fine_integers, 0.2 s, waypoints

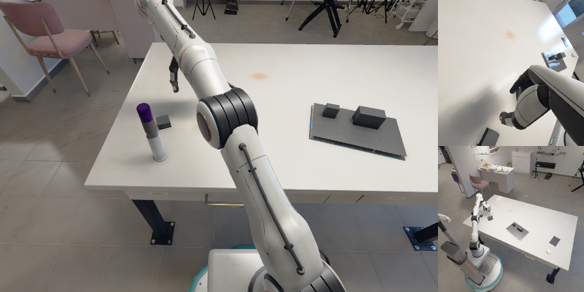R 699 275 115, -17 22 -96, 31 -91 -27, 40, tips 21 24 177, 21 109 179, 9 62 105, -14 57 94, -30 55 85. Base. Head 0 50. Camera 19 158 592, 64 0 -77, 0 -100 0
69919,27523,11549,-28428,-4832,1844,4023,2117,2407,17668,2098,10914,17854,866,6206,10545,-1384,5702,9386,-2986,5539,8482,0,0,0,4,8742

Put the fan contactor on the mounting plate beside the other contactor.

69620,27784,11463,-26590,-6967,3129,4149,2113,2398,17668,2163,10843,17852,915,6218,10510,-1389,5700,9393,-2962,5543,8492,1,38,-8,116,8819
